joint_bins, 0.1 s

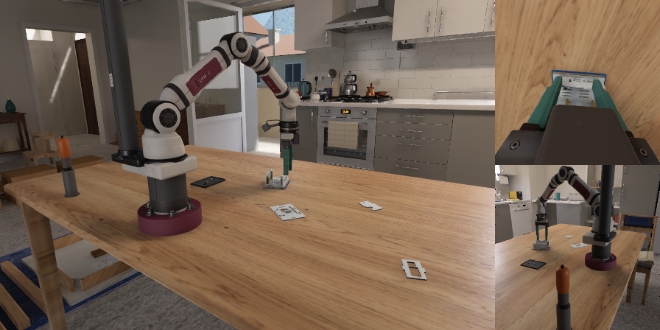R joints 12 48 85 -11 55 41, 462 -84 58, 1 4 -100, -93 -36 -2, 50. Camera -507 -701 372, 74 62 -25, 63 -77 -3

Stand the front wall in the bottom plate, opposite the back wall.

127 129 127 126 129 127 134
